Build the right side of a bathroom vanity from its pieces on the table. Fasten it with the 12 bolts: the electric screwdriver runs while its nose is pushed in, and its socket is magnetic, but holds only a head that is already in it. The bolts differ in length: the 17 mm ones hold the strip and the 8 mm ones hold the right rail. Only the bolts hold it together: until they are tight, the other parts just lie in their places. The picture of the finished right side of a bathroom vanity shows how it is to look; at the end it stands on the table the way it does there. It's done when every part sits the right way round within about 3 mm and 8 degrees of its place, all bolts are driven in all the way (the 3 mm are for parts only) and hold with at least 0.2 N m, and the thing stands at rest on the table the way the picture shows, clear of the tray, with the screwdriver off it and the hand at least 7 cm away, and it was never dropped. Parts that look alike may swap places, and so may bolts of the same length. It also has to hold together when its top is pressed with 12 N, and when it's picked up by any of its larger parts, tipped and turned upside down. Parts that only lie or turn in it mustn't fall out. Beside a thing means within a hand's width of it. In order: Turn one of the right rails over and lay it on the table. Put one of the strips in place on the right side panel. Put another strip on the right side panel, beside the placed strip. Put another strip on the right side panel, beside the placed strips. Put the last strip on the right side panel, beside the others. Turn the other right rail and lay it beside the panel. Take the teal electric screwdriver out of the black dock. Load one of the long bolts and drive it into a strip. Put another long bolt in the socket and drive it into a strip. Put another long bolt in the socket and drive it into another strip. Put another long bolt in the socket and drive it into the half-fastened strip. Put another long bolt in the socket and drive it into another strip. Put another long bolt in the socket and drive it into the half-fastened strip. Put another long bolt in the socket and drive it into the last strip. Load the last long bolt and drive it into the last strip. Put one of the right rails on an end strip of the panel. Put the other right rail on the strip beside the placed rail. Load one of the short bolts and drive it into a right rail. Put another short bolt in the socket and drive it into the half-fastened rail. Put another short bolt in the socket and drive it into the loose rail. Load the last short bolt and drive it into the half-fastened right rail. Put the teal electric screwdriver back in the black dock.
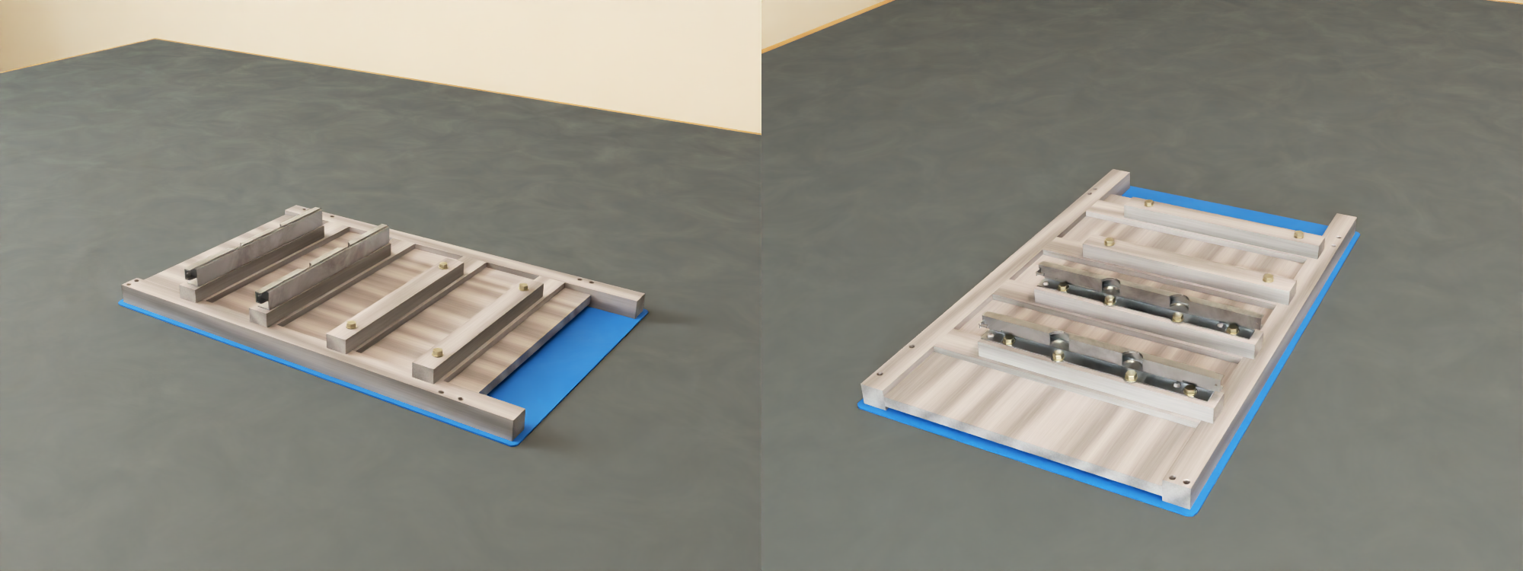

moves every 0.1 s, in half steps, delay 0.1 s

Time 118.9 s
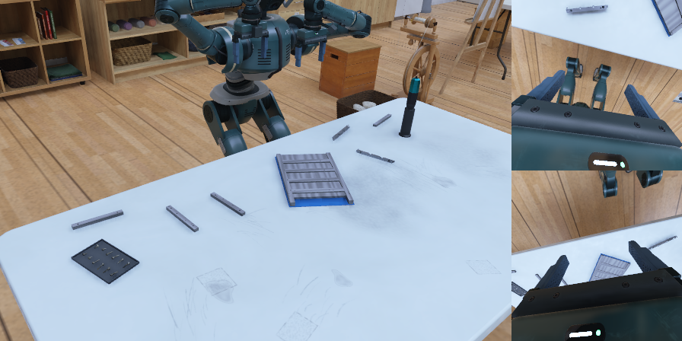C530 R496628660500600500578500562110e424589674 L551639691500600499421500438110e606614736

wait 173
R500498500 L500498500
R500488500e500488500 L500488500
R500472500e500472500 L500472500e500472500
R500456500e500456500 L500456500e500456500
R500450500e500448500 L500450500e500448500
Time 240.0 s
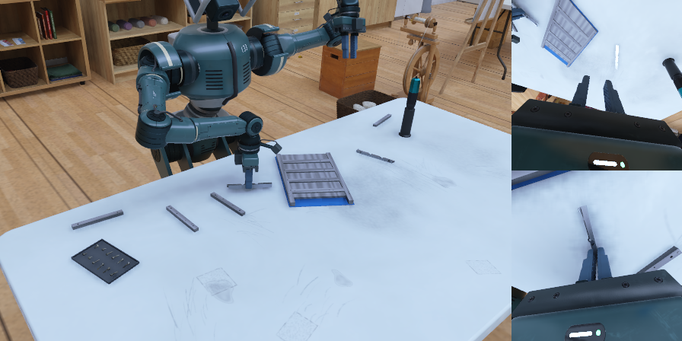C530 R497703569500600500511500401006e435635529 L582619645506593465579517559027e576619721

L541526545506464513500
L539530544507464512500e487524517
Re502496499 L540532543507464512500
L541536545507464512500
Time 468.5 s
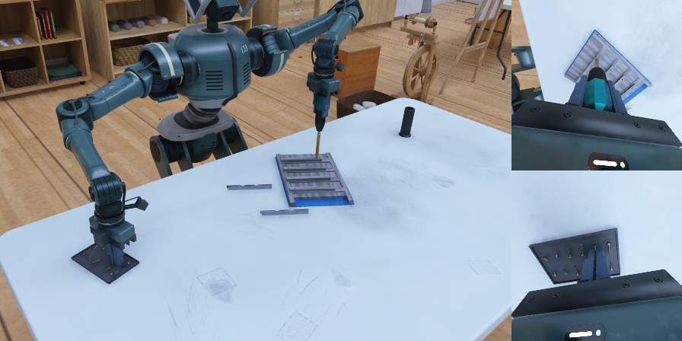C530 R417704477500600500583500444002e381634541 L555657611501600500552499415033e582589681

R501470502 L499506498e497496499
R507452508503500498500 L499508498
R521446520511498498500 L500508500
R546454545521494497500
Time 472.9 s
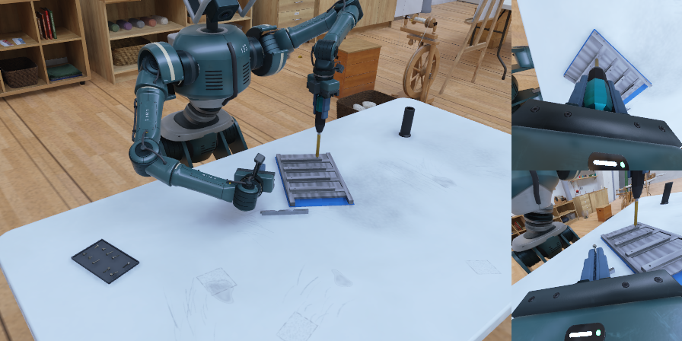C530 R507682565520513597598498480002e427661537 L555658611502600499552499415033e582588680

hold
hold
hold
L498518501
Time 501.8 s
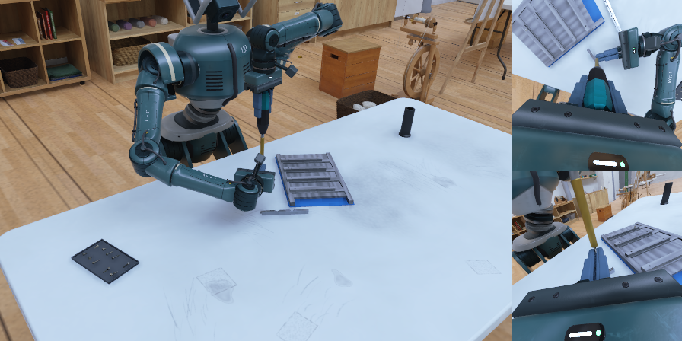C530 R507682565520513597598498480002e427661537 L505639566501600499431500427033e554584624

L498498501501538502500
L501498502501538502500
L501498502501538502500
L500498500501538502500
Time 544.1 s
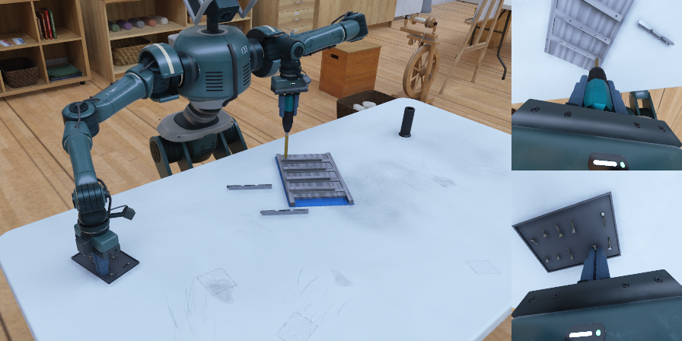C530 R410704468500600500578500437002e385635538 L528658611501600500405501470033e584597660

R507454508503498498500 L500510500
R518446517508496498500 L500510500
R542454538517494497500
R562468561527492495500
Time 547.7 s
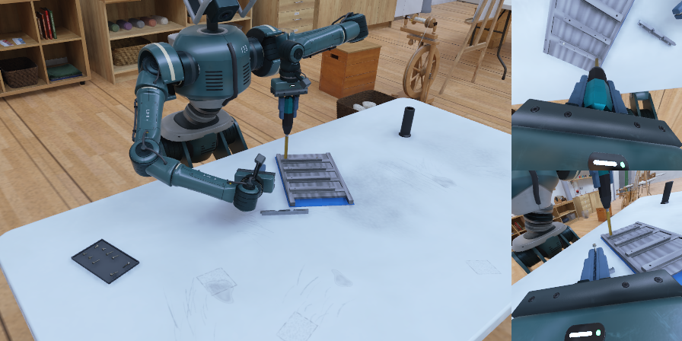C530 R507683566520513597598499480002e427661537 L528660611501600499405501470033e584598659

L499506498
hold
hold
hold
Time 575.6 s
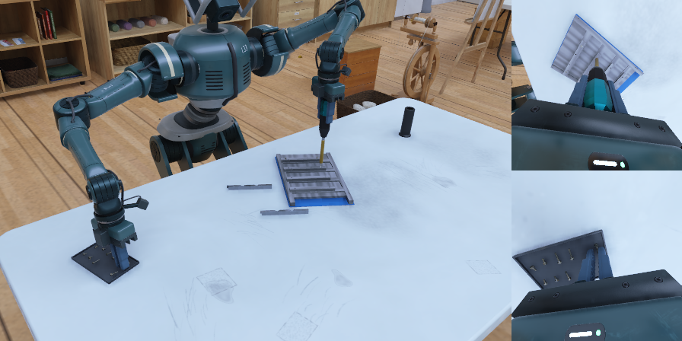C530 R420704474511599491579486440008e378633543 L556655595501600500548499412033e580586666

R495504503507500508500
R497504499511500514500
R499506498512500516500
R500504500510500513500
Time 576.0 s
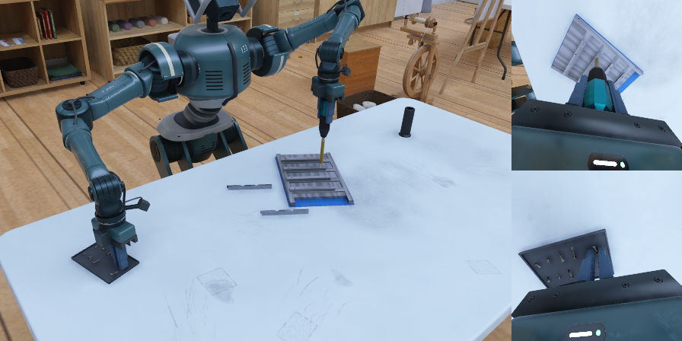C530 R420704474505600496579494439009e380634541 L556655595501600500548499412033e580586666

hold
R502504499502500503500
R502504499501500502491
hold
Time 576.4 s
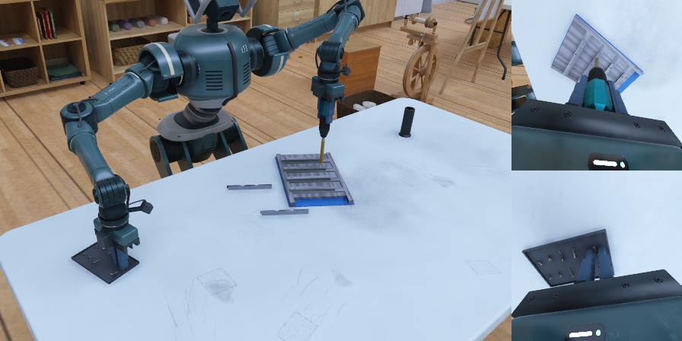C530 R420704474500600500579500439009e384635539 L556655595501600500548499412033e580586666

hold
hold
hold
hold
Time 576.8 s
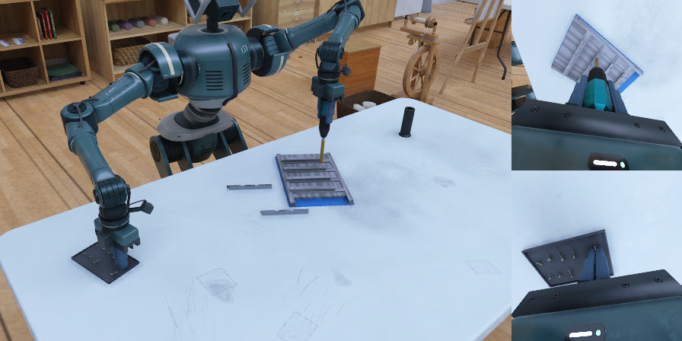C530 R420704474500600500579500439001e384635539 L556655595501600500548499412033e580586666

hold
hold
hold
hold
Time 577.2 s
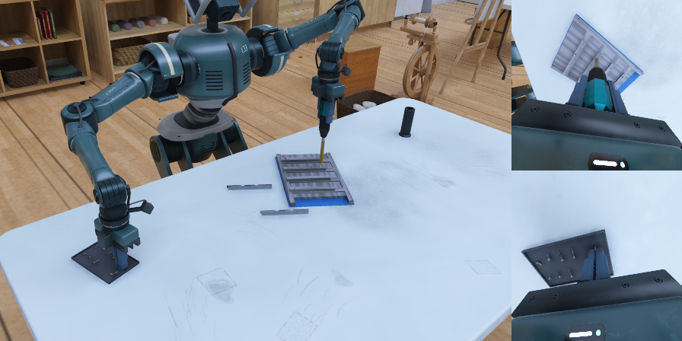C530 R420704474500600500579500439002e384635539 L556655595501600500548499412033e580586666

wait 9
L502498499
L502496499
L502496499
hold
L499500498
L500502500
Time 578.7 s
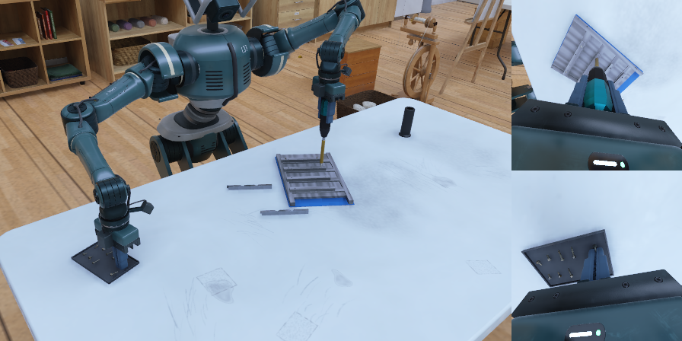C530 R420704474500600500579500439002e384635539 L556655595501600500548499412033e580586666

L500502500
hold
hold
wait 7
L498502501
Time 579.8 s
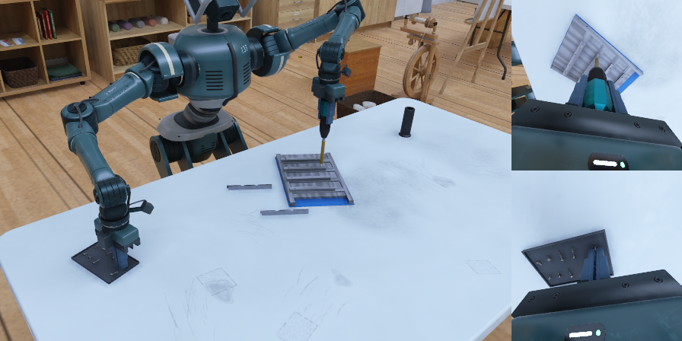C530 R420704474500600500579500439002e384635539 L556656595501600500548499412033e580586666

L498504501e497496499
L497506499
L499506498
L500506500
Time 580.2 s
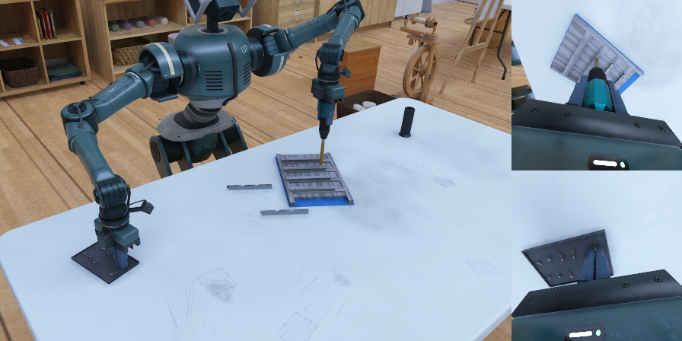C530 R420704474500600500579500439002e384635539 L556657595501600500548499412033e580586666

L500504500
L497502499
L496502498
L500502500
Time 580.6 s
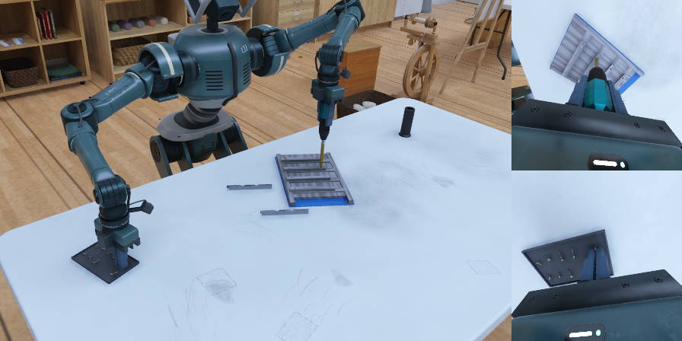C530 R420704474500600500579500439002e384635539 L556658595501600500548499412033e580586665

L504500502
L504502500
L501502497
L497502499
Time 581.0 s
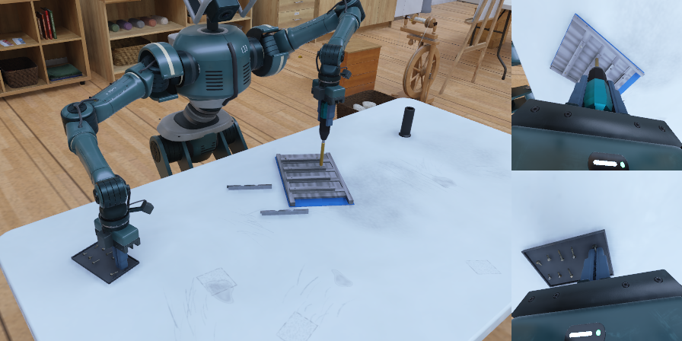C530 R420704474500600500579500439002e384635539 L556658595501600500548499412033e580587666

L495502503
L498500501
L501500497
hold
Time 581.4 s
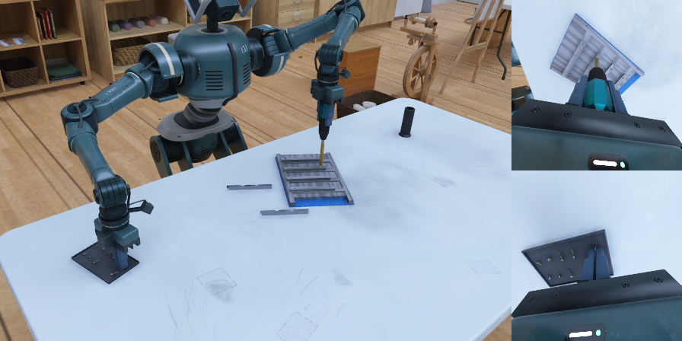C530 R420704474500600500579500439002e384635539 L556658595501600500548499412033e580586665

hold
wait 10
L500502496
hold
L503500501
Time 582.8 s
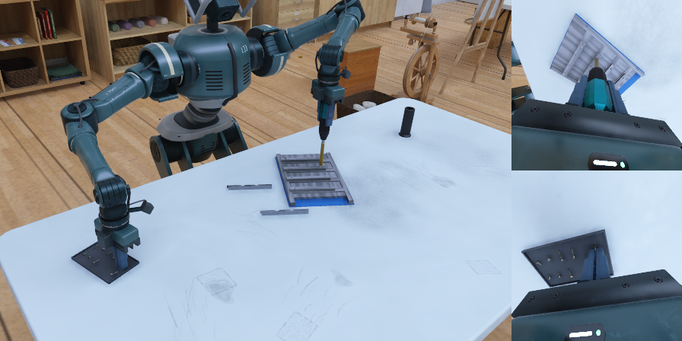C530 R420704474500600500579500439002e384635539 L556658595501600500548500412033e580586665

L502500503
L498500501
L496500498500502500500
L500500496
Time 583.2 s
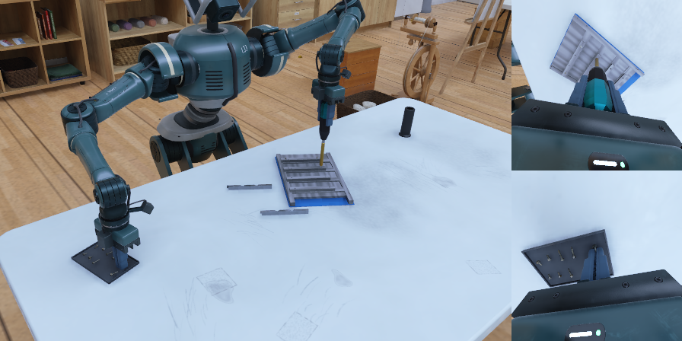C530 R420704474500600500579500439002e384635539 L556658595501600499548499412033e580587665

L502500496
L499500503
L496502505
L497500499
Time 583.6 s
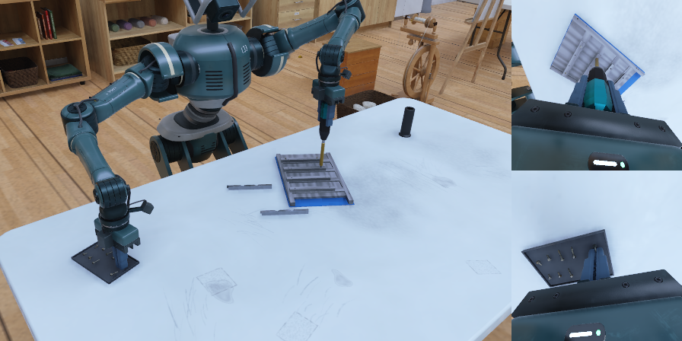C530 R420704474500600500579500439002e384635539 L556658595501600500547499412033e580587665

hold
L500500496
hold
hold
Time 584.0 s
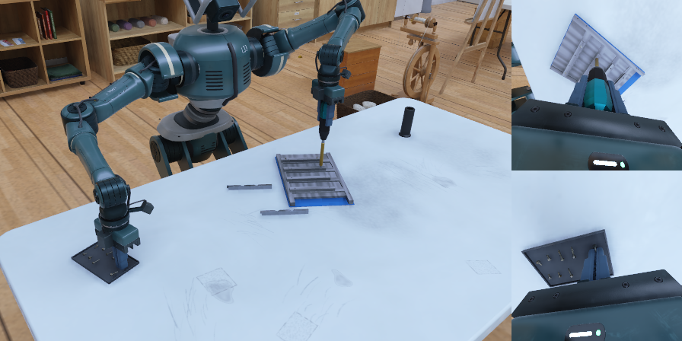C530 R420704474500600500579500439002e384635539 L556658595501600500547499412033e580587665

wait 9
L500500496
L501500497
L502500503
L500500504
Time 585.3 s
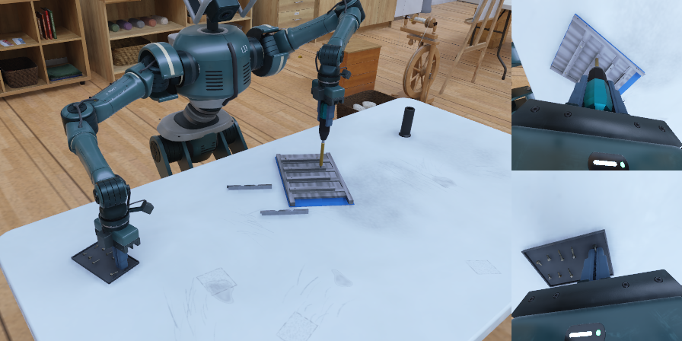C530 R420704474500600500579500439002e384635539 L556658595501600501547500412033e580587664

L496500500
L498500497
L503500498
hold
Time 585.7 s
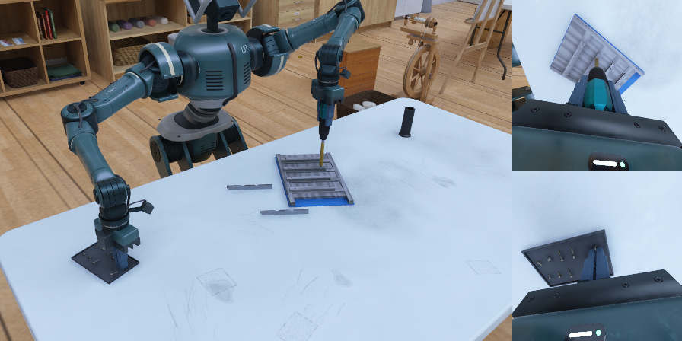C530 R420704474500600500579500439002e384635539 L556658595501600500547499412033e580587665

L497502502
hold
L499502498
hold
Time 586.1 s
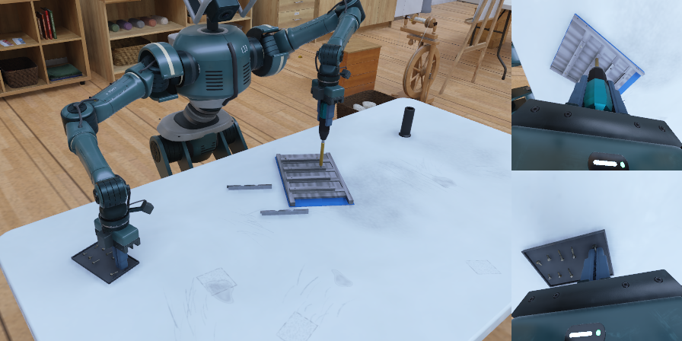C530 R420704474500600500579500439002e384635539 L556658595501600499547499412033e580587665

hold
hold
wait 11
R498500501
R498488501 L499504498
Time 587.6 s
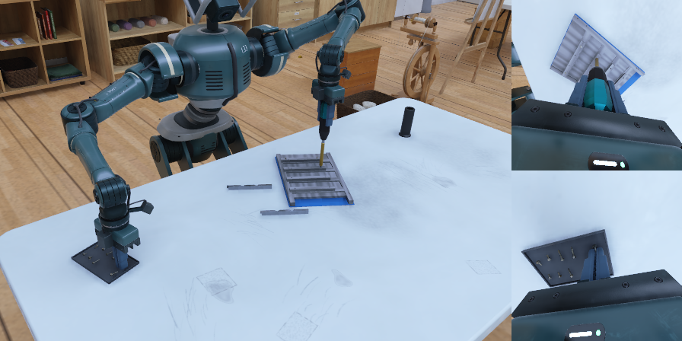C530 R420704474500600500579500439002e384635539 L556658595501600500547499412033e580587665

R501472502 L499506498
R509452506503498498500e496480500 L500510500
R521444520510496497500 L500510500
R545454543520494495500
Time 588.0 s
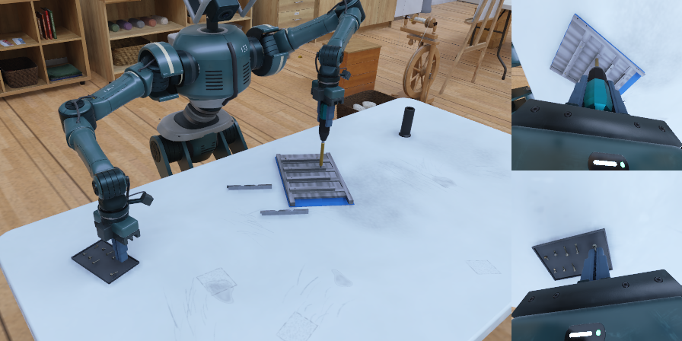C530 R421697476501600502580501440002e383633539 L556658595501600500547499412033e581587665

R565468566529492494500 L500508500
R576476580534490491500
R579478585536488490500 L500508500
R582480586538488489500
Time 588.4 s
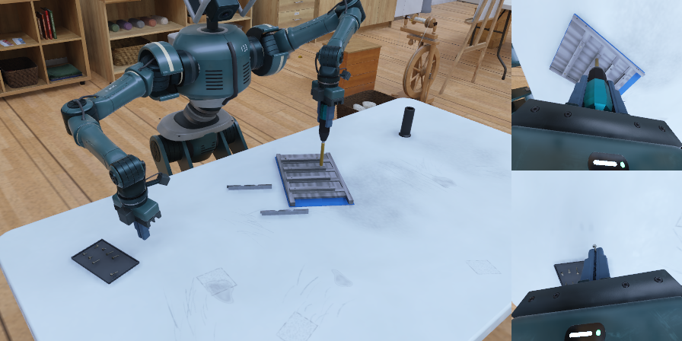C530 R436690492506596526585509447002e387633537 L556658595501600500547499412033e581587665

R581482584538488489500
R581484584538488486500 L500508500
R581484584538490486500e532510488
R579484585538490486500 Le498502501
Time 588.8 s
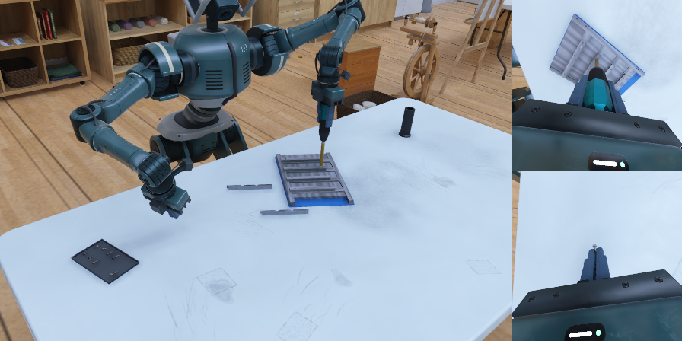C530 R452686508510587549589513457002e392635535 L556659595501600500547499412033e581587665

R578486583536490486500
R580488582535492484500
R579490581536494483500
R579492581536492483500
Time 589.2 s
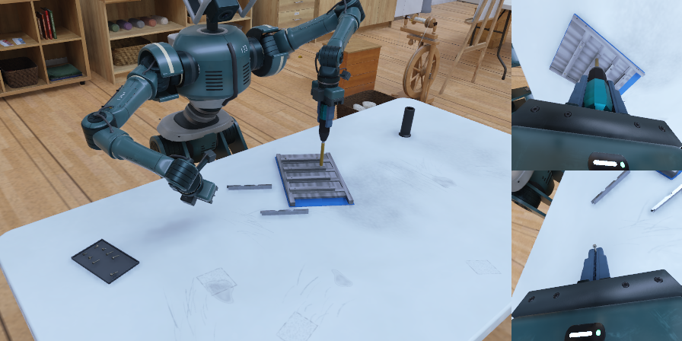C530 R468683526515570570593514467002e400639533 L556659595501600500547499412033e580587665

R579494581536492483500 L498510501
R579496581536494483500
R581498580535496481500
R580502578534496482500
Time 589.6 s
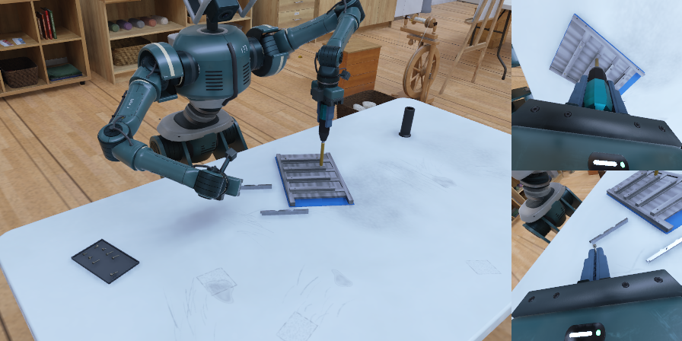C530 R485682544518546587596509475002e409647532 L556659595502600500547499412033e580586665

R577502573534496482500e553542510
R569502568532498483500 L500510500
R561502559527498486500 L500512500
R548502545520500490500
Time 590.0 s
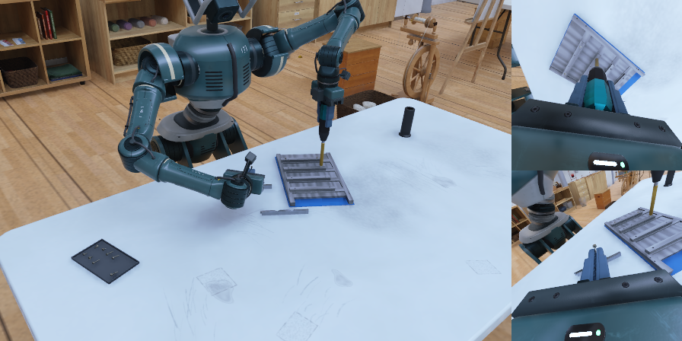C530 R502683561519520596598502480002e423658535 L556659595502600500547499412033e580587665

R533502531514500492500 L500512500
R518502517509500495500
R509500506
hold
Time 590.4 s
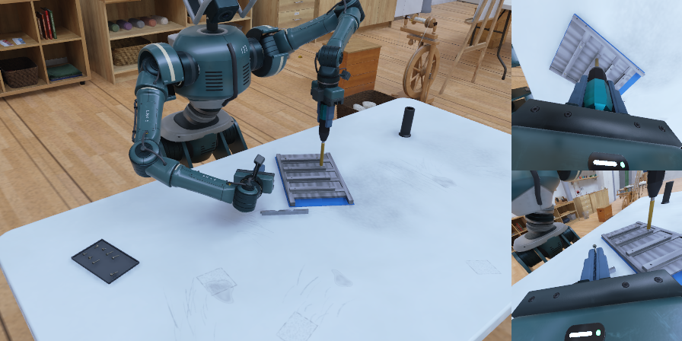C530 R507683565520512597598499480002e427662537 L556659595502600500547499412033e580587665

hold
L500514500
hold
hold
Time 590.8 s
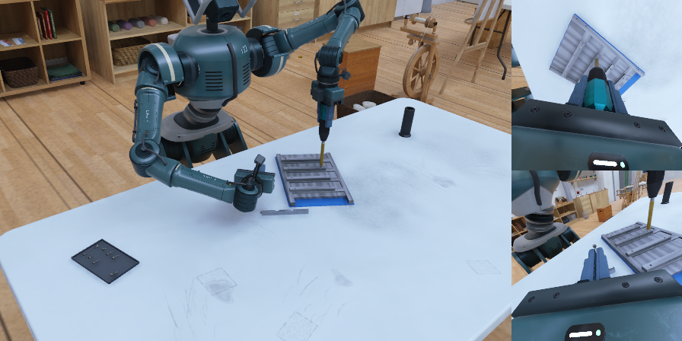C530 R507683565520512597598499480002e427662537 L556659595502600500547499412033e580587665

hold
hold
L501514502
hold
